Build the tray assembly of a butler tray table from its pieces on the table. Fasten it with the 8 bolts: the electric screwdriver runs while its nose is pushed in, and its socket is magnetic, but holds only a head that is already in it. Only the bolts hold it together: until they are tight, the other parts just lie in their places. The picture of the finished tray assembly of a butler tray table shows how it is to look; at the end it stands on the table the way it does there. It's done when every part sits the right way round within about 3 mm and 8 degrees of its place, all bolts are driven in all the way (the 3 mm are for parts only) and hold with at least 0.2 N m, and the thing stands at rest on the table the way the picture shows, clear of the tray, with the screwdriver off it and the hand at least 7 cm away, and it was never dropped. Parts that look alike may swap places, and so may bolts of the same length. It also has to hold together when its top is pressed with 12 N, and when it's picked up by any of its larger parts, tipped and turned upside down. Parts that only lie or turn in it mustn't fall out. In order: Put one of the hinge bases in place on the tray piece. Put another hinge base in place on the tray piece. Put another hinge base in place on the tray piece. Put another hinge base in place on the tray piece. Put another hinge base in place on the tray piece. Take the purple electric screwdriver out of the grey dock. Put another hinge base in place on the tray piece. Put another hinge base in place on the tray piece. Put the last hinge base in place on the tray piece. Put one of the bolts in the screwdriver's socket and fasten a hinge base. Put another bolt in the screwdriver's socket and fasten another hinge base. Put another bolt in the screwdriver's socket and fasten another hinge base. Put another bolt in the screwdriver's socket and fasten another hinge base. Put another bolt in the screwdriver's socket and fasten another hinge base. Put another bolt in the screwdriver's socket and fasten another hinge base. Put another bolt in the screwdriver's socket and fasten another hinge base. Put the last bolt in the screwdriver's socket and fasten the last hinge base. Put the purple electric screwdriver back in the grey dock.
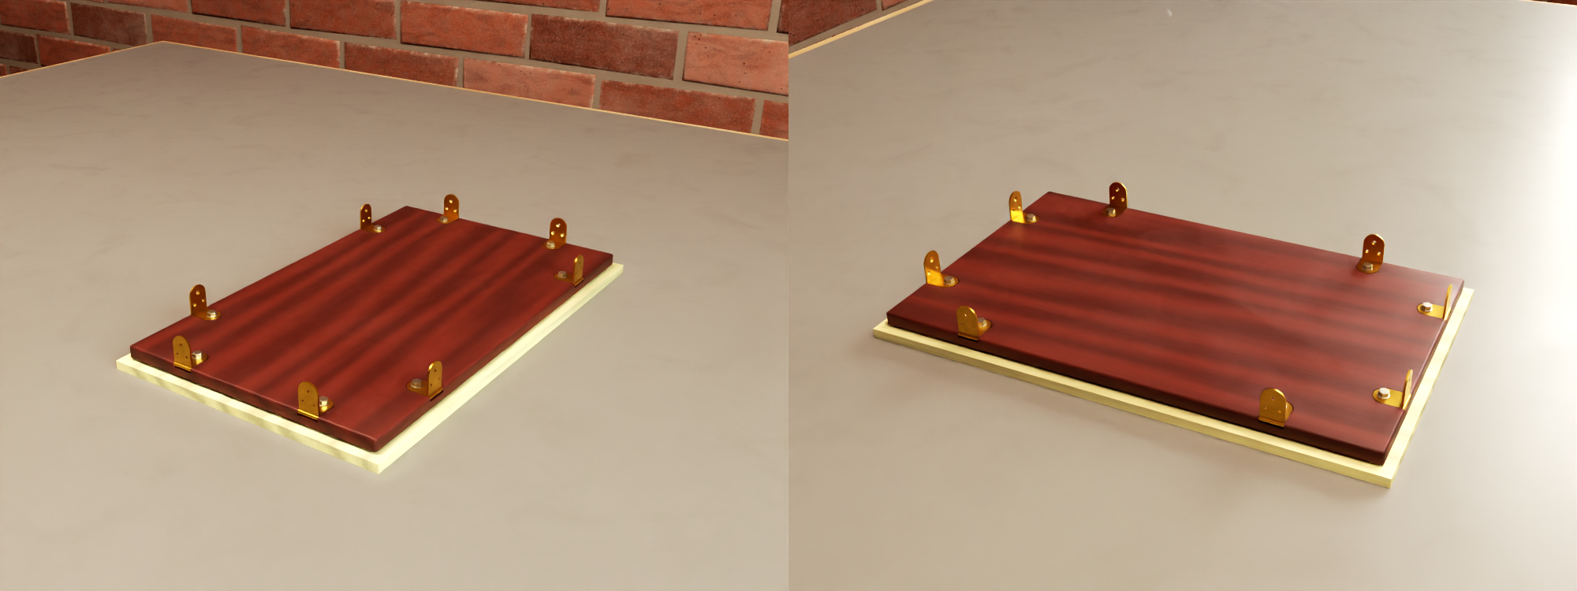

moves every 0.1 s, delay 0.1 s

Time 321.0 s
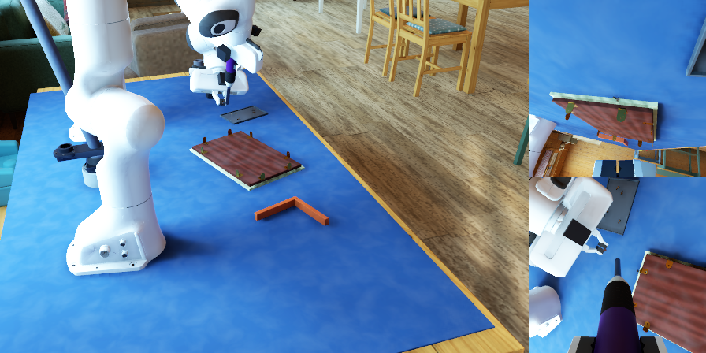C529 R473623642485587547574542447031e430527527 L462668674512572432589523540002e397531689

L506499485497496502500
L504499489
L502500494499500500500
L501500497
L500501498
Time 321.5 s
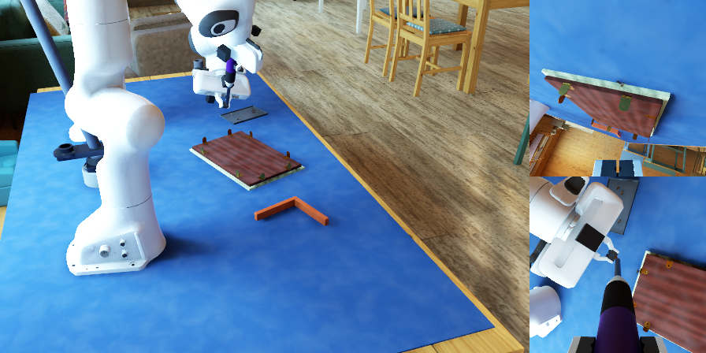C529 R473623642485587547574542447031e430527527 L464667667513569428585530544002e399531688

hold
L499500500
hold
hold
hold
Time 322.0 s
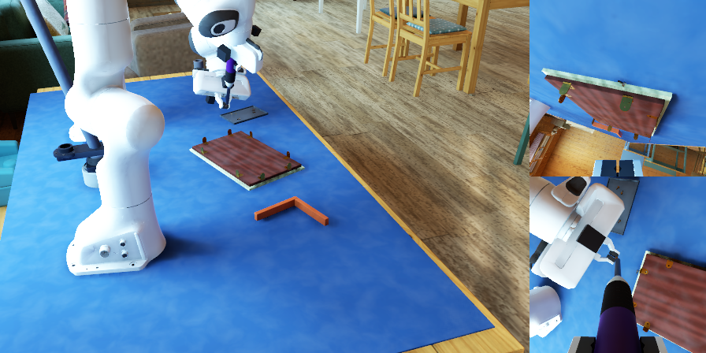C529 R473623642485587547574542447031e430527527 L464667667512568428585530543002e399531688

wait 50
L501499499
L501498498
L501497497
L501496498
L500496499
L500497499
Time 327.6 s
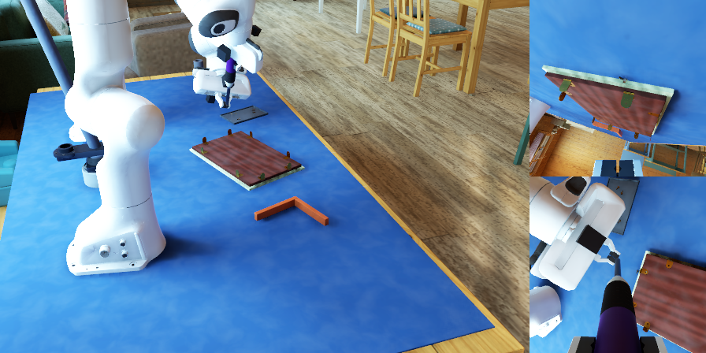C529 R473623642485587547574542447031e430527527 L465666666512568428585530543002e399531688

L500498498
L500498499500500499500
L499499499501502497500
L499499500502504494500
L500499500503505491500
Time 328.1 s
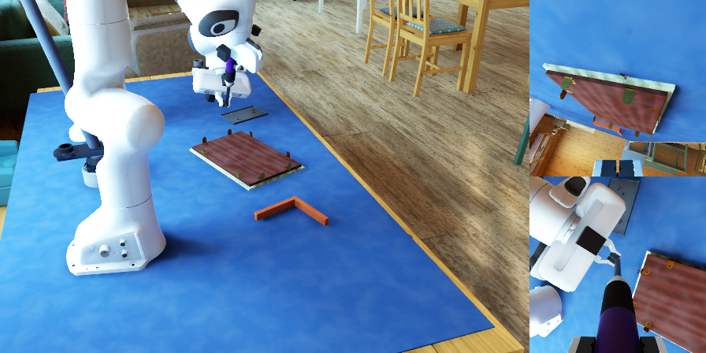C529 R473623642484586548574542448031e429527527 L465665665513569428585529543002e397530687

L502499500503507488500
L503500500504508487500
L503499500504508487500
L503498500503507489500
L503497499502504494500
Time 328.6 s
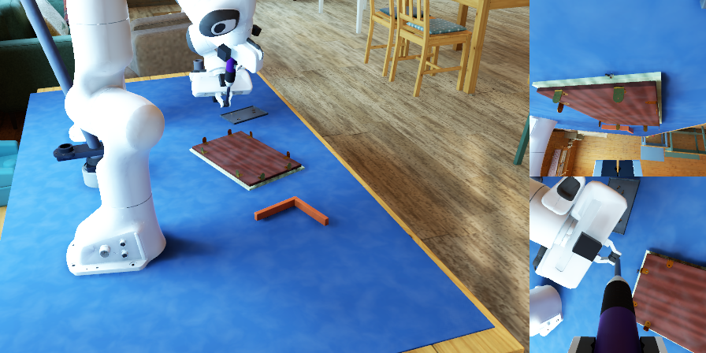C529 R473623642484587547574542448031e429527527 L466665665518570431594509534001e397530686

L502496498
L501496498
L500497498
L501497498
L501498499
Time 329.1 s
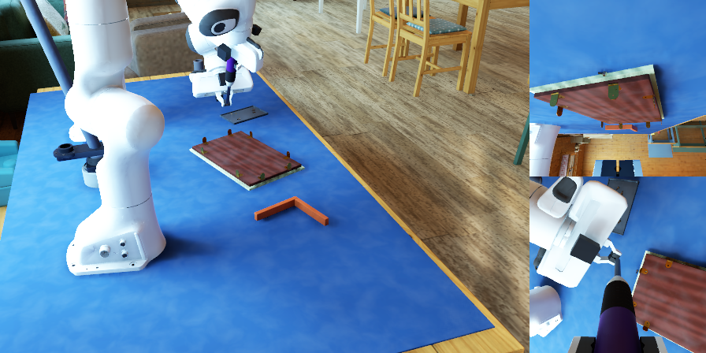C529 R474622642485587547574542447031e429527527 L466664665520570432596500529002e396529685

L500500501
L499502502
L500502501
L500502501
hold
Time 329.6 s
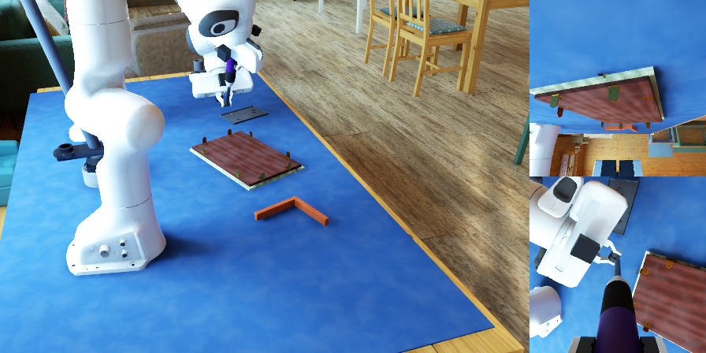C529 R473623642485587548574542447031e429527527 L466665665520570431596501529002e396530686

hold
hold
hold
hold
L500500500
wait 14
L500501500500500500514
L500501500500500500508
hold
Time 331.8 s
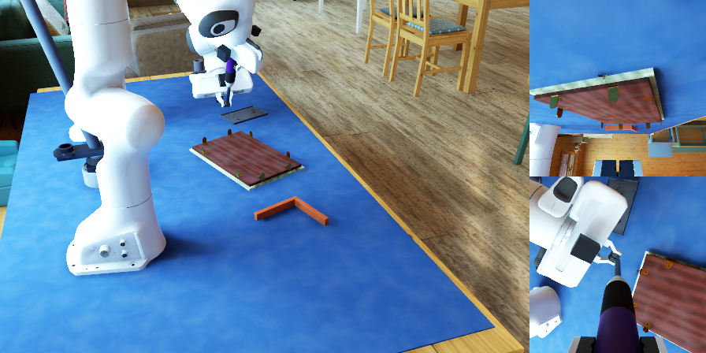C529 R473623642485587547574541447031e430527527 L466665665520570431596501529003e397530686

hold
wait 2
R500498499 L500499501
R501494497 L499499503
R505490493 L498498506
R515487489499500500500 L497496510502501499500
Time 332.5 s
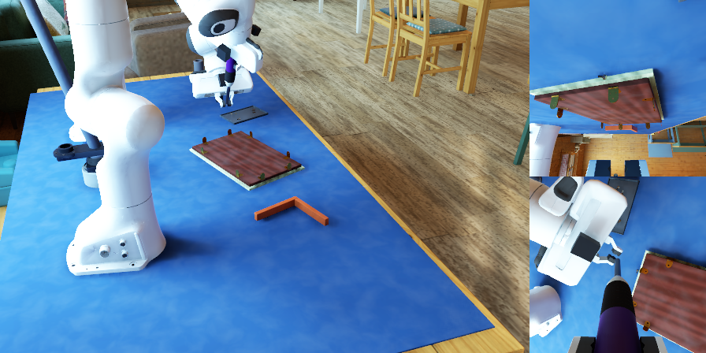C529 R473623642485587547574542447031e429527527 L466665666520570431596501529010e397530686

R526487486496500499500 L497495511506503498500
R538493484492500498500 L497494508510507497500
R545500483490500497500 L498494504513509496530
R549505482489500496500 L498494501515510496500
R547506479489500496500 L499495498516511497500
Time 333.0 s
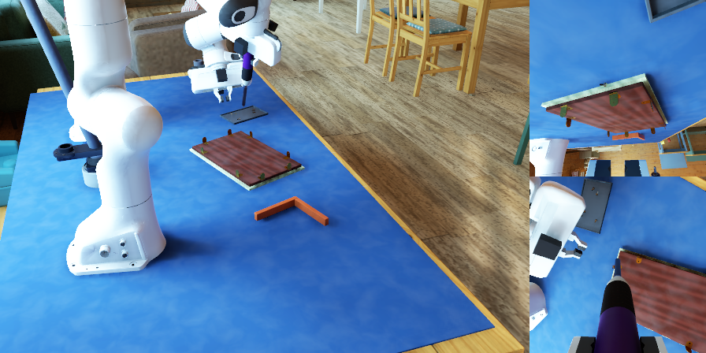C529 R489618634488592537575533443031e432527525 L465663670518577439598493520012e391528683

R540508471489501496500 L500494495515511498500
R532508464489501496500 L501495494515511498500
R522508458489500496500 L501495494515511498500
R517509452488500497500 L501496495515512499500
R512511452489500497500 L501496494514512499500
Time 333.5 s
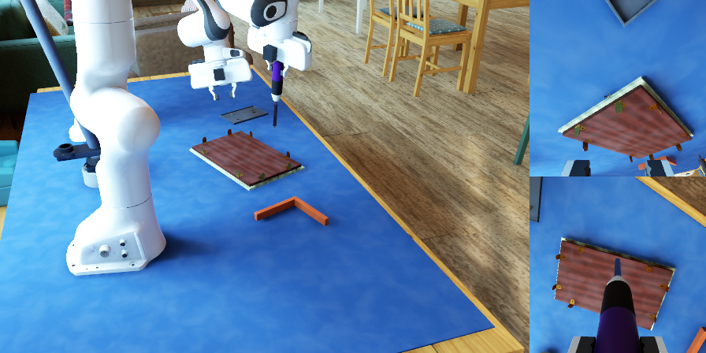C529 R508623616495599516577515438031e437528526 L464660668512591460599486496040e385526677

R509515457490500497500 L501496494514512499500
R507518468492500497500 L501496494514512500500
R504520479495500499500 L501497495513512501500
R500518489498500500500 L501497495512512502500
R499514496 L502497495512512502500
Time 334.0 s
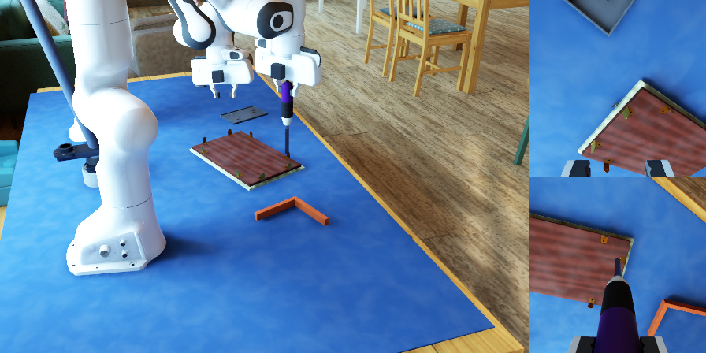C529 R513631597499600500577501437031e436527522 L465658665505598483595490471040e382526674

R498508499 L502497495510510502500
R499504500 L501498495508508501500
R500500500 L501500495505506501500
L500502496503504501500
L500503498
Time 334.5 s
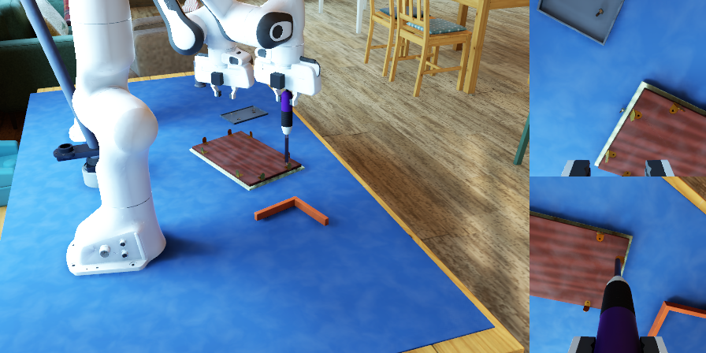C529 R513636595499600500577501437031e438528523 L466657663501600500589499454040e382526673

hold
L500501500
hold
hold
hold
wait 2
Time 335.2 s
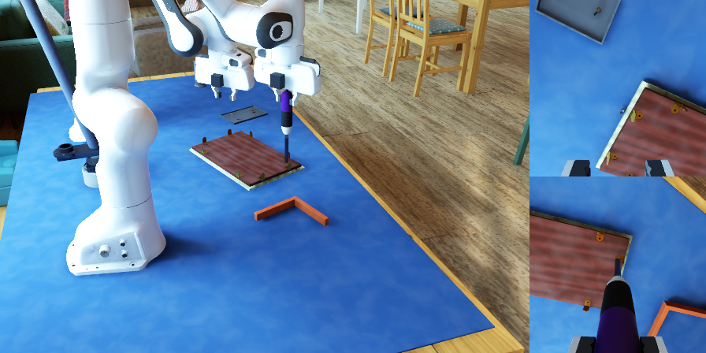C529 R513636595499600500577501437031e437528523 L466657662500600501588500453040e383526673

hold
hold
hold
hold
hold
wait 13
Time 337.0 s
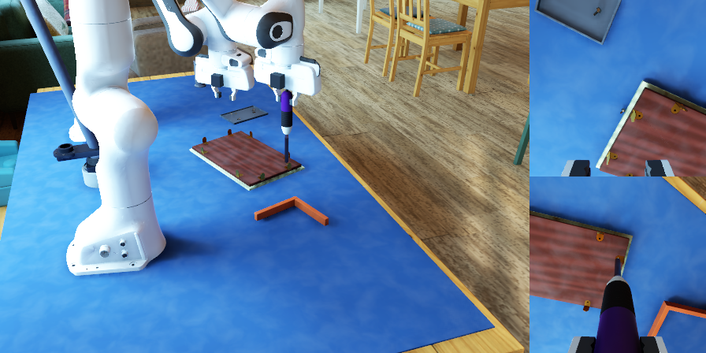C529 R513636595499600500577501437031e437528523 L466657662500600501588500453040e383526673

hold
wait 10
R501501500
R501502499
R500503498
R500502499
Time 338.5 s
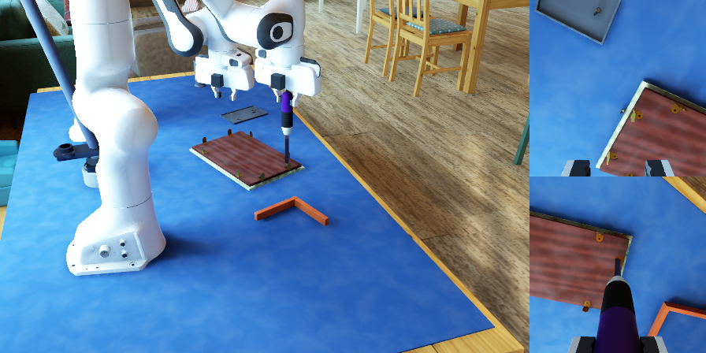C529 R513637595499600500577501437031e438528523 L466657662500600501588500453040e383526673

R499502500
hold
R499501501
R500501501
R500502500
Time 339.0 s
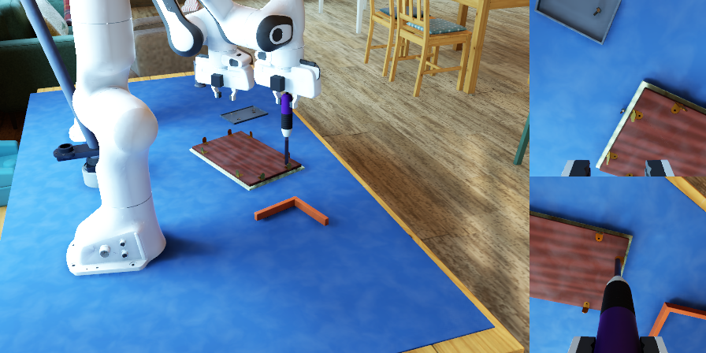C529 R513638595499600500577501437031e438528524 L466657662500600501588500453040e383526673

hold
hold
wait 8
R500500500
hold
R500501501
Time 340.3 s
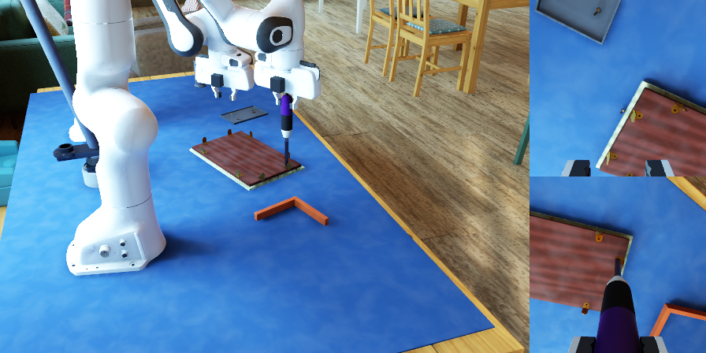C529 R513638595499600500577501437031e438528524 L466657662500600501588500453040e383526673

hold
R500500500
R500500500
hold
R500501500
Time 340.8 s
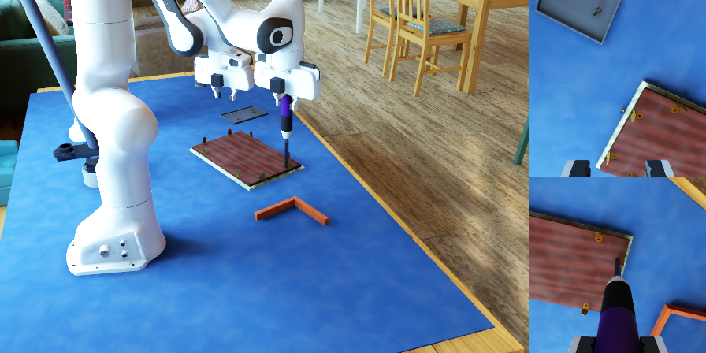C529 R513639595499600500577501437031e439528524 L466657662500600501588500453040e383526673

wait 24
R500503500 L500502500
R500504500 L499506499
R500505500 L498510498500503500500
L499513497500506500500
R499505500 L498513497500511500500
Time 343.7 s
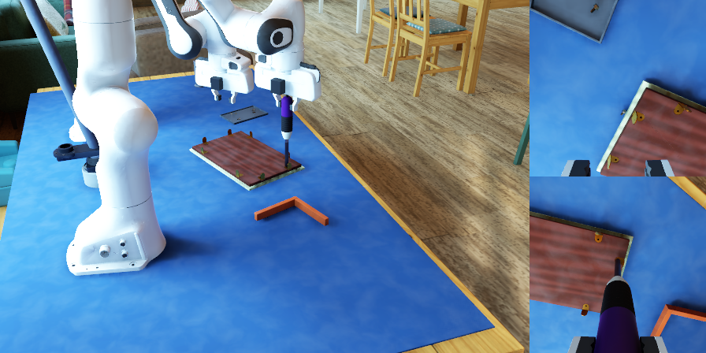C529 R513640595499600500577501437031e439528524 L465660662500600501587500451040e385526674

L498510497500516500476
R499505500 L499507498500518500500
R499505499 L499506498500518500500
L499506498500518500500
R500504499 L499506498500518500500
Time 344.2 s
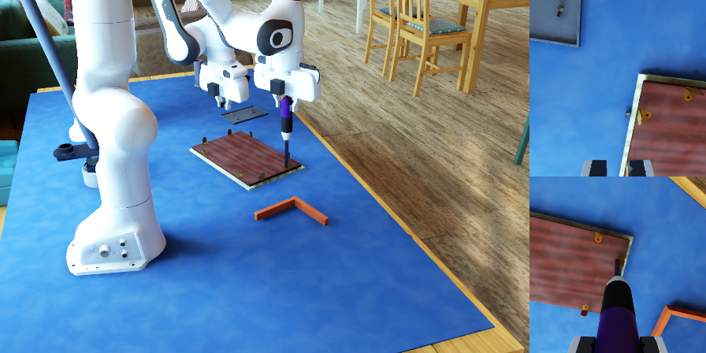C529 R513640595499600500577500437031e439529525 L465665660500600501568500426016e391528677

L499507498500517500500
R500505499 L499507499500517500500
R500505500 L499507499500518500500
L499507499500518500500
L499506499500518500500
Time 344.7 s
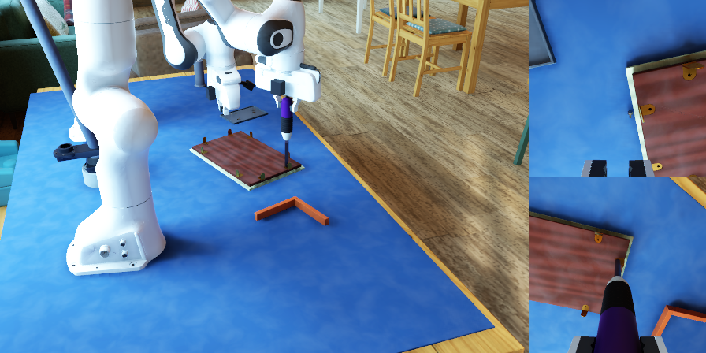C529 R513640595499600500577501437031e439529525 L464669659500600501539501408016e395529679

R500505499 L499505498500518500500
L499505498500518500500
L499506499500518500500e508503509
L499507499500517500500
L500507499499517500500
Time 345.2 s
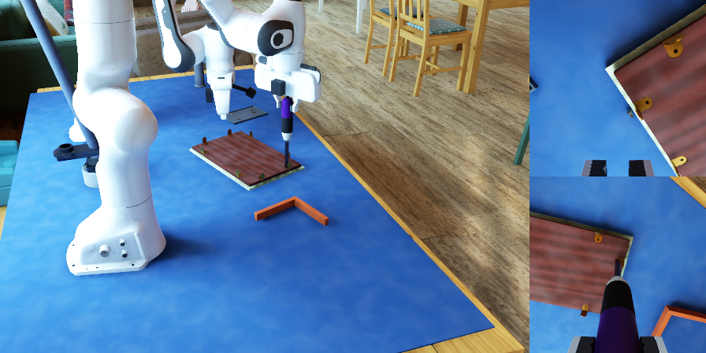C529 R513641595499600500577501437031e440529525 L463672659500600501505501400016e399531682

L500506498499518500500
R499505499 L500506499500518500500
L500506498500518499500
L499506499500518500500
R500505500 L499506499500518500500
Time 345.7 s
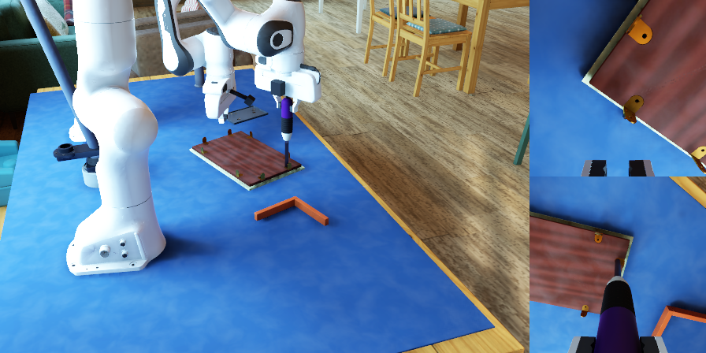C529 R513641595499600500577501437031e440529525 L463675658501600500471501404016e403533686

L500506499500517500500
L500506499500517500500
R500505499 L501506499500518500500
L500506499500518500500
L500506500500517500500
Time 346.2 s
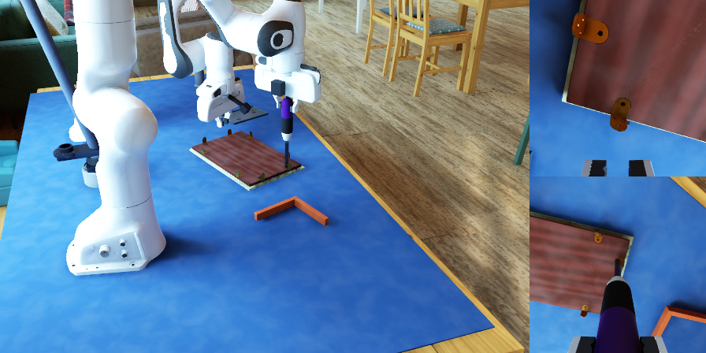C529 R513641595499600500577501437031e440529525 L463679657500600501440501420016e407535688

R499505499 L500507499499517500500
L500508499499516500500
L499510499500512500500
L499511499500508500500
L499510499500504500500
